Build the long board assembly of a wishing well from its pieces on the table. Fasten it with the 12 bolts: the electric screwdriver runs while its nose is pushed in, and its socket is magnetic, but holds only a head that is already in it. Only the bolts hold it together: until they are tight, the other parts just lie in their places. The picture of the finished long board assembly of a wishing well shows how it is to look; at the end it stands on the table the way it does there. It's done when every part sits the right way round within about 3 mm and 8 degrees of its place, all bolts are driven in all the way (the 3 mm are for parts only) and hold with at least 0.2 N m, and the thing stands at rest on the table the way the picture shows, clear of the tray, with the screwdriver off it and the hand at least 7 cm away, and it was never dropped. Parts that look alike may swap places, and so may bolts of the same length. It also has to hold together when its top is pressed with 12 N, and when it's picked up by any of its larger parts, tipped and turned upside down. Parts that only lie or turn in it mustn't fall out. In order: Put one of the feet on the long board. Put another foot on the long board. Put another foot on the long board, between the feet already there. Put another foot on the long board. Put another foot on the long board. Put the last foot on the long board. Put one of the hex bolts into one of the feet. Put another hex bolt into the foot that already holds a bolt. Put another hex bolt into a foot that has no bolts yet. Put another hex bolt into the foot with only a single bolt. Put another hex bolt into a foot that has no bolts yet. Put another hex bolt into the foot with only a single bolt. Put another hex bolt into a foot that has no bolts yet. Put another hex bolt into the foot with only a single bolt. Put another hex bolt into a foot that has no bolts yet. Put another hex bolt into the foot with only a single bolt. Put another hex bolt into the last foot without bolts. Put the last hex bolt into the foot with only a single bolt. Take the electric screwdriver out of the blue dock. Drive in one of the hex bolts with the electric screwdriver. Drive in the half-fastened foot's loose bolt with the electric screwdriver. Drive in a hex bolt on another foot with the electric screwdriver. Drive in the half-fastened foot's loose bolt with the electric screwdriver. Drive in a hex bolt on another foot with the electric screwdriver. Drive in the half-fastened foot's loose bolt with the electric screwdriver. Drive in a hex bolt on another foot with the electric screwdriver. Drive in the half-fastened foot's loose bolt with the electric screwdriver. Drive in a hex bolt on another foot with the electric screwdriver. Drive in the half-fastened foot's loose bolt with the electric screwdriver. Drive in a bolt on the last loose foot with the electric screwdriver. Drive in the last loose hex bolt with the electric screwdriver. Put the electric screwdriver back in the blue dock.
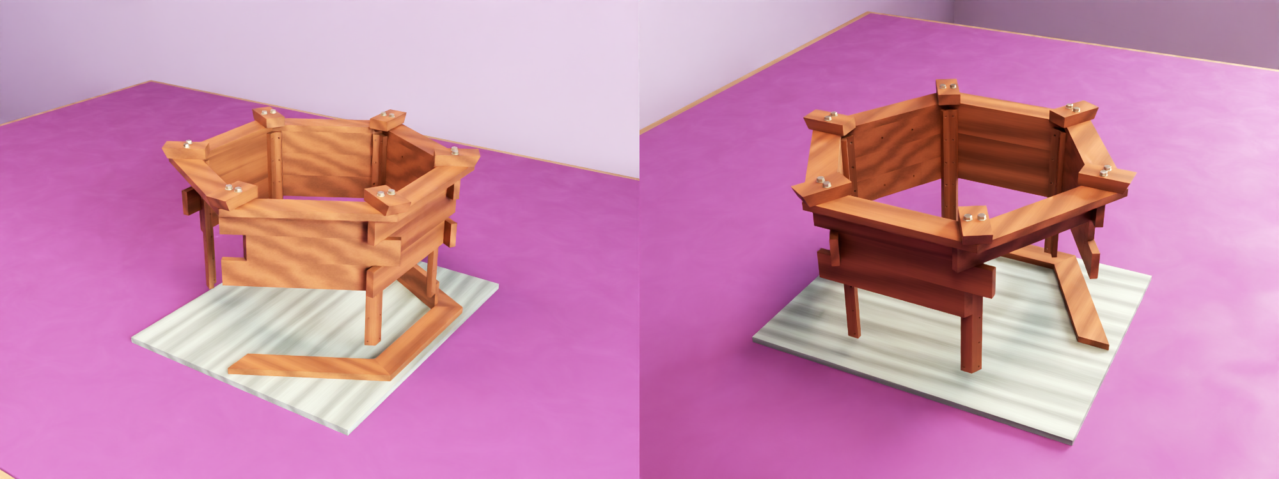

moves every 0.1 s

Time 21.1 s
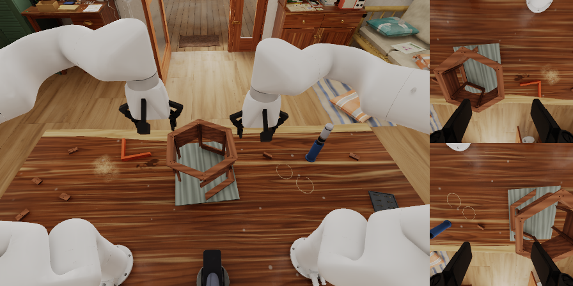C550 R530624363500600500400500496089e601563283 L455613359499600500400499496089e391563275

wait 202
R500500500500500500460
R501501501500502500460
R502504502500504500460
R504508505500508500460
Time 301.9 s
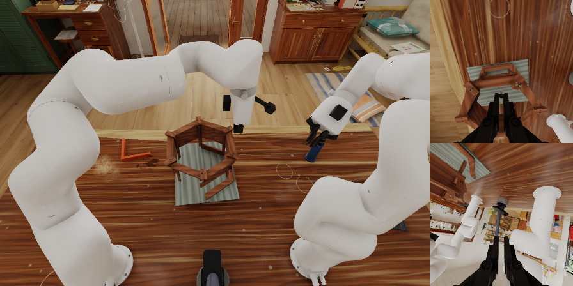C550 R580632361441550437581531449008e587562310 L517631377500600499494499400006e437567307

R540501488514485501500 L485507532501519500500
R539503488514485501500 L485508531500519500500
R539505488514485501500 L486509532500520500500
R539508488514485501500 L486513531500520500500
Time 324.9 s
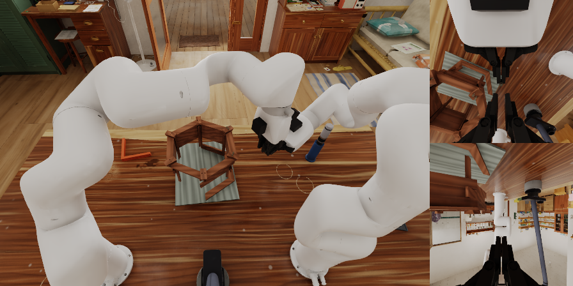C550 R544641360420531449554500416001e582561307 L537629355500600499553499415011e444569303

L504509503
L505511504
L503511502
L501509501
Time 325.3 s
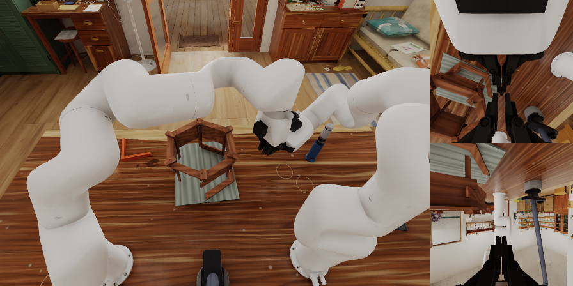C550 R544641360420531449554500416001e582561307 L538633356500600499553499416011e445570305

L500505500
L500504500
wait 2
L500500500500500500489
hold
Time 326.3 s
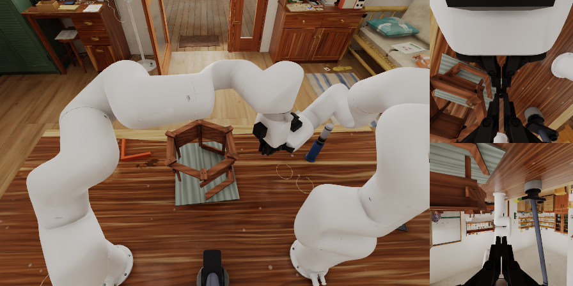C550 R544641360420531449554500416001e582561307 L538634356500600499553499415006e445570305

hold
hold
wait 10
R500500500500500500514
R500500500500500500503
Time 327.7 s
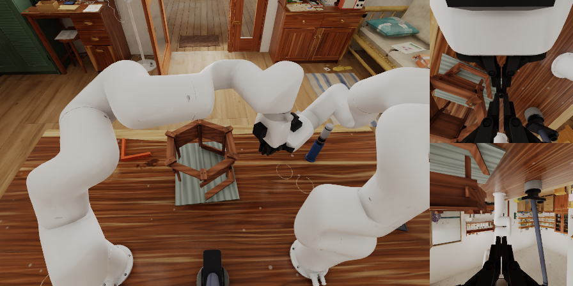C550 R544641360420531449554500416004e582561307 L538634356500600499553499416006e445570305

hold
R503500502 L497498498
R508500504 L493496495
R515498508501499500500 L483492491
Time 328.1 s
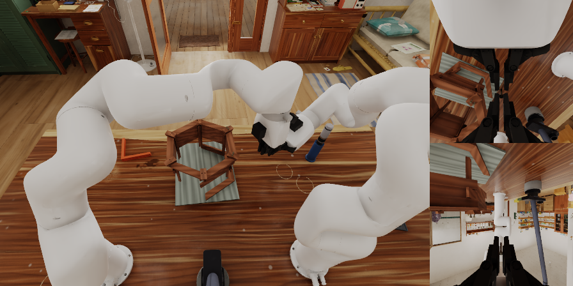C550 R545641361420531449554500416008e582561308 L537634356500600499554499416006e444569304

R521495511503497501500 L473491487
R526489510507492501500 L462492487
R530484507511488502500 L453495488
R533482503513486503500 L448498489
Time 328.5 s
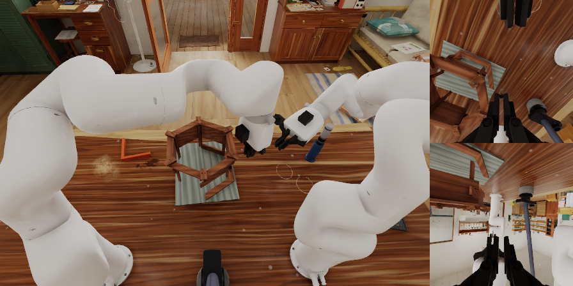C550 R556637365425535444562508422008e584563312 L522631350501600500553499415006e432562295

R536486499513486503500 L449499489
R538489497513485503500 L448504489
R537491496513485502500 L450508491
R538494494513485502500 L450515492
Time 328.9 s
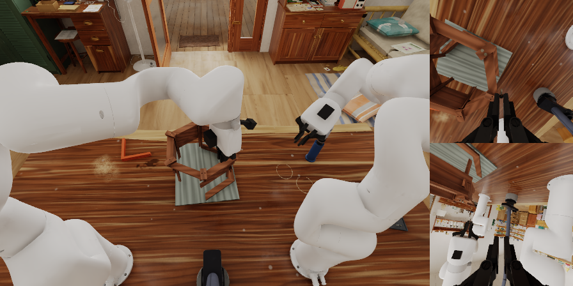C550 R571632364435543438575525439008e586563313 L501632346501600500553499416006e417559282

R539496494513485502500 L454519494
R540498493513485503500 L464525495e478502485
R538500492513485503500 L479528496
R538501491513485502500 L491523496
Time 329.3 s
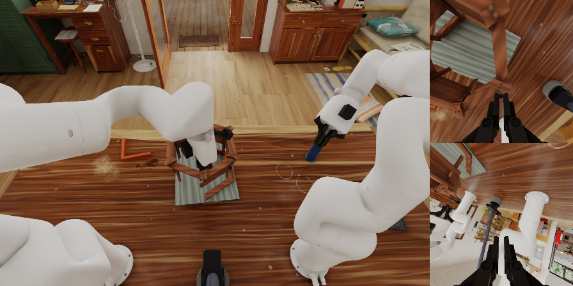C550 R586631361446553435584538460008e587563312 L487642344500600499554499416006e408559275

R537503491514485502500 L497511499
R537505490514484502500 L500504500
R536507490514485502500
R535508491513485502500
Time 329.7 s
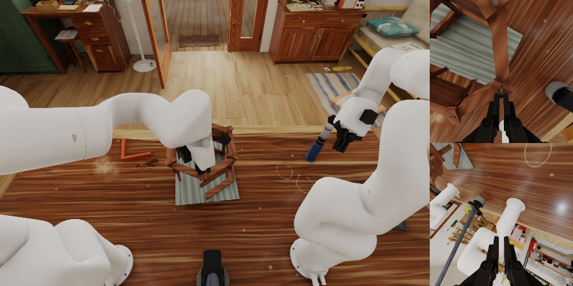C550 R601633357457563436588546487008e587562309 L486645343500600499554499416006e408559275

R538509491513485502500
R536511492513485502500
R535512492514485502500
R534514491514485502500
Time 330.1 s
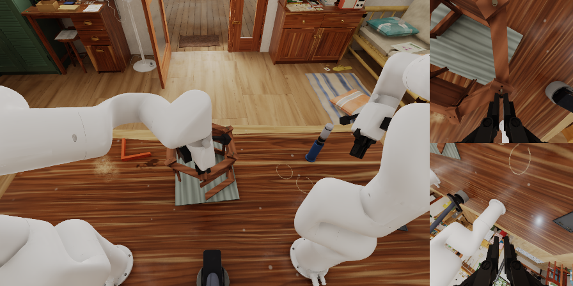C550 R616637354467574441586550514008e587561305 L486645343500600499553499416006e408559275

R534516490514486502500
R532517491514486502500
R532519490514486502500
R529519492514485502500
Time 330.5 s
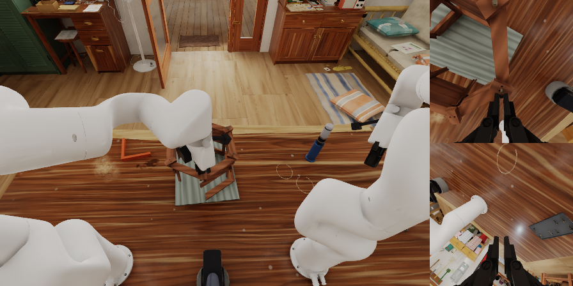C550 R630644350475583450578548540008e586560300 L486645343500600499553499416006e408559275

R530520492514486501500
R530522493514485502500
R530524492514486502500
R529525492514486502500
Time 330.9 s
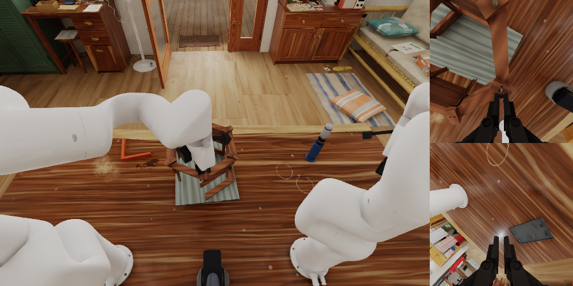C550 R642653346480590462566541563008e587560297 L486645343500600499553499416006e408559275

R527526493514486502500
R525527493514486502500
R524529492514486502500
R523530494515485502500
